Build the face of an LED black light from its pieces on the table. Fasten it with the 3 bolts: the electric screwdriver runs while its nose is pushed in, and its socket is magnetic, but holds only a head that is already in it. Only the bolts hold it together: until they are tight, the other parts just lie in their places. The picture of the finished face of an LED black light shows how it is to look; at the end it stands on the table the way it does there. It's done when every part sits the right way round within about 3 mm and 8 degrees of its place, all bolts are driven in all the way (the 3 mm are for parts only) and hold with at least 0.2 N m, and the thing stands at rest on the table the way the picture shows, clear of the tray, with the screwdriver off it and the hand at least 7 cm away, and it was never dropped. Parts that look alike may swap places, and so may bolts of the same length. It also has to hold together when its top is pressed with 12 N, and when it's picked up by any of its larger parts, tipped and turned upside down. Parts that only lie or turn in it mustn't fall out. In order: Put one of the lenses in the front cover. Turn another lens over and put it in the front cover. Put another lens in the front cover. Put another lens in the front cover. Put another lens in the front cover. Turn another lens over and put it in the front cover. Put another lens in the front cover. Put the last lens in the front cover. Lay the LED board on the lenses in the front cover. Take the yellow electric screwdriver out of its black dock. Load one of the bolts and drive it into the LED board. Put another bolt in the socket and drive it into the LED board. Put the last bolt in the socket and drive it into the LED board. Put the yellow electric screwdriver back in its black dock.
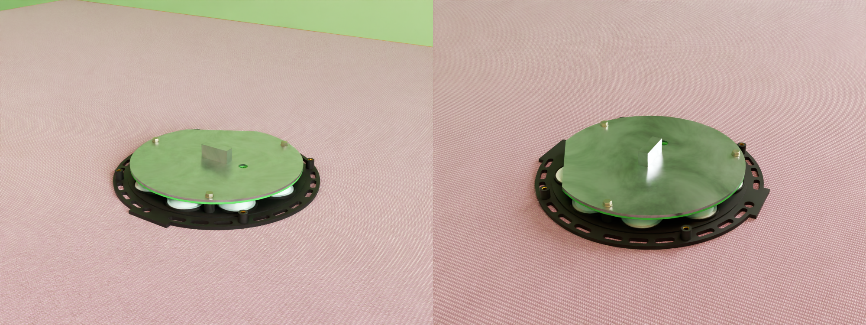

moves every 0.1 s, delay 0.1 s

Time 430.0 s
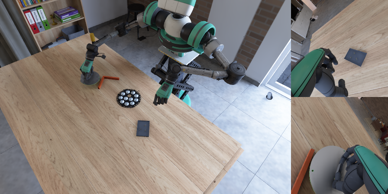C548 R400734506493600502459499409012t517528607i518565608m507545563r490543556l478541551e450689602 L524706431500600499558501581026t516481606i516425607m506456574r490460566l479461560e624666451

R538500470499516499500
R539499470499516499500
R540500471499516499500
R540500473499516499500
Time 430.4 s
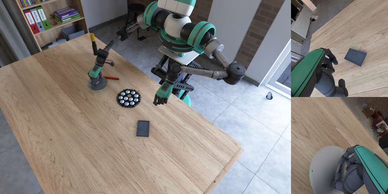C548 R415735494495600502441498419012t517528607i518565608m507545563r490543556l478541551e453693597 L524706431500600499558501581026t516481606i516425607m506456574r490460566l479461560e624666451

R542501475500514499500
R543501477500512499500
R545501479499512499500e512510474
R547499480499512499500
